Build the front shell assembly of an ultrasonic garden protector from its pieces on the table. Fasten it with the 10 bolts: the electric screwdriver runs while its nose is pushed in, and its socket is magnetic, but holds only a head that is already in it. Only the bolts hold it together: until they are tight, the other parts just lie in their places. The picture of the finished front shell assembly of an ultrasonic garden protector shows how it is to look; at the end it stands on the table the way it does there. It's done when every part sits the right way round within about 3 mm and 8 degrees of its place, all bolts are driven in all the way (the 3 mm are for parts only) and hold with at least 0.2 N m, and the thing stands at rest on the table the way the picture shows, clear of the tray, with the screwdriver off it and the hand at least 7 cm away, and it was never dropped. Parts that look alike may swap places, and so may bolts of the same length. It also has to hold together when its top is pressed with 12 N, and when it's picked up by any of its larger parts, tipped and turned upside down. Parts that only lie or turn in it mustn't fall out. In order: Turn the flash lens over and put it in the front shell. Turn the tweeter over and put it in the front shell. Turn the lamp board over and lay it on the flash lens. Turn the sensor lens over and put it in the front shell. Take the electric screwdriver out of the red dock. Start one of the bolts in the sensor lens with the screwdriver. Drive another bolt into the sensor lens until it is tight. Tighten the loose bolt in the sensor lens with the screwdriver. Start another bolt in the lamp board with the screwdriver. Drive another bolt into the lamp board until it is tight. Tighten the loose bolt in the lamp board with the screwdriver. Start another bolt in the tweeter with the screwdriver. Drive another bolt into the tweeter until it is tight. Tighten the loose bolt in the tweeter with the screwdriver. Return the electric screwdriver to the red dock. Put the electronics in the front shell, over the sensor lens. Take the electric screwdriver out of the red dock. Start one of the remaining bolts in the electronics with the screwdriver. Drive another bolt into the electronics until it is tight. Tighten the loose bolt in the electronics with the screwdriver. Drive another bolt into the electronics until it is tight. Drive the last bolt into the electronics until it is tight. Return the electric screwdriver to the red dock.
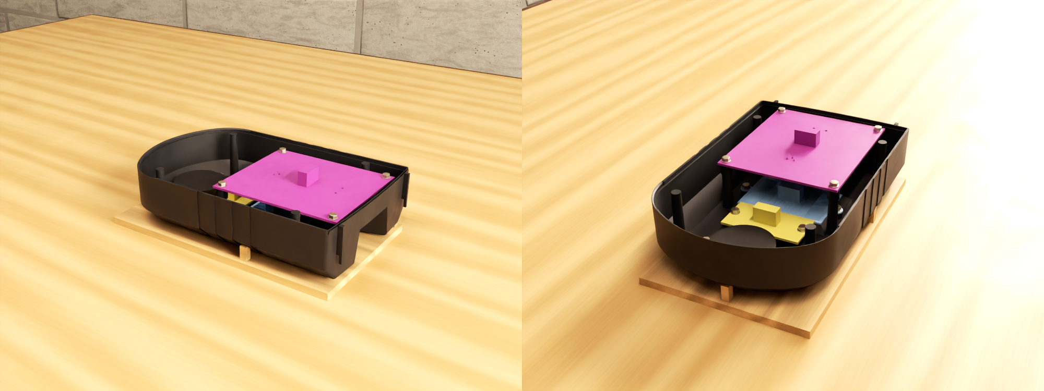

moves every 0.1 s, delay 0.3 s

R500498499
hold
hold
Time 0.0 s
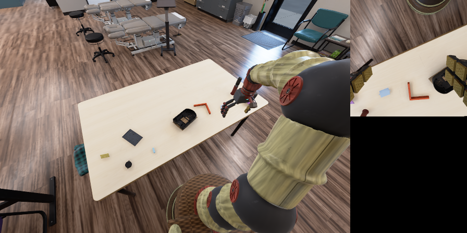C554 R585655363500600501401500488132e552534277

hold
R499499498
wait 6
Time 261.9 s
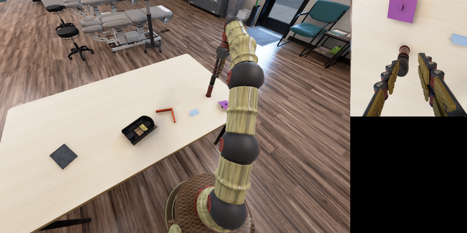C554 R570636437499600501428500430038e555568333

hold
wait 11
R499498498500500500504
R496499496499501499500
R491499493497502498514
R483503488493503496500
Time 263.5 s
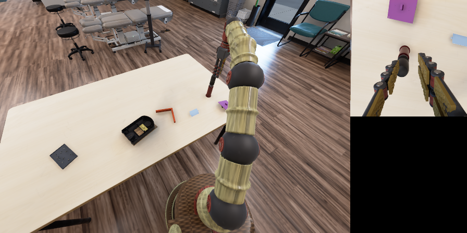C554 R570636437499600501428499430038e555568333

R477508484490504494525
R472515481488505492500
R470519480488506491532
R469524479488506491500
R470527479488505492524
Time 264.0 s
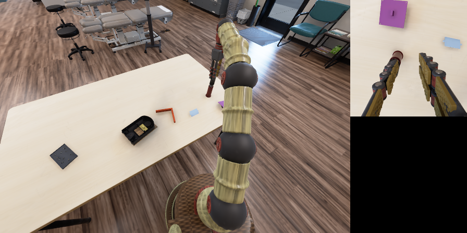C554 R563639432505599490425497434045e551570334

R471530480488505492500
R472531481488505492513
R473533481488505491500
R474534481489505491504
R474536481490505491500
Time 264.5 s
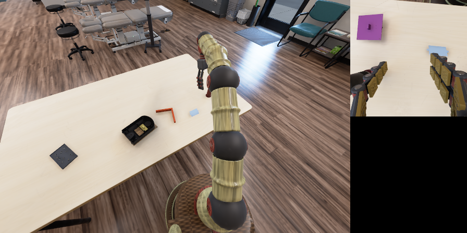C554 R549652422517593469418496442085e540576339

R475536481490505492500
R477532484491504493500
R482526487493503494500
R487517491496502496500
R493511493497501498500
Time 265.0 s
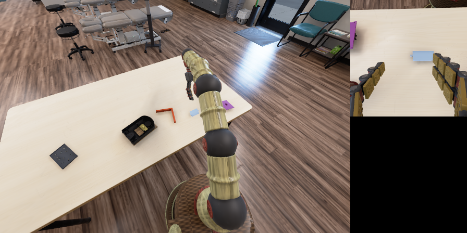C554 R536671413528582451413499450093e530589345

hold
R500501498
hold
hold
hold
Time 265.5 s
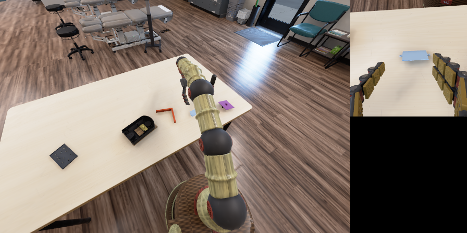C554 R531678410531577445412501452093e525597348

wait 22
R501499498500500500496
R501501496
R501504493500500500491
R501510488
R501515483
R501518481
R501516483
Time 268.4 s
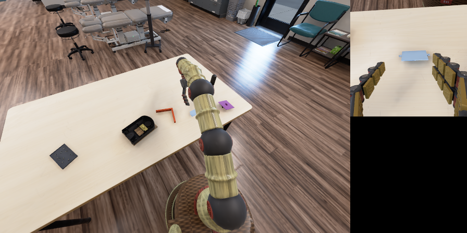C554 R531679409531577445412501452089e525597348

R501514486
R502511490
R503508493
R504506495
R503504496
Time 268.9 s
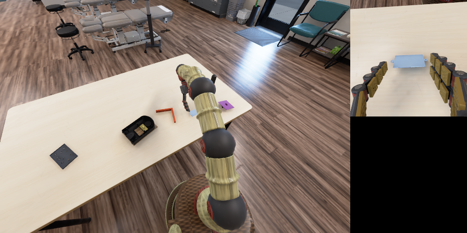C554 R531688402531577445412501452084e525592345

R502502497
hold
R501499498
R501499499500500500479
hold
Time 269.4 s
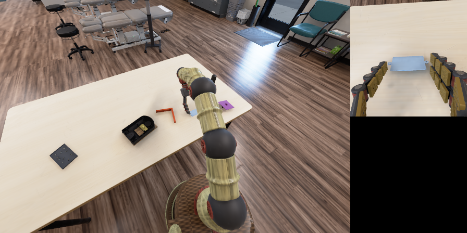C554 R531692399531578445412501452084e525592345

hold
hold
hold
hold
hold
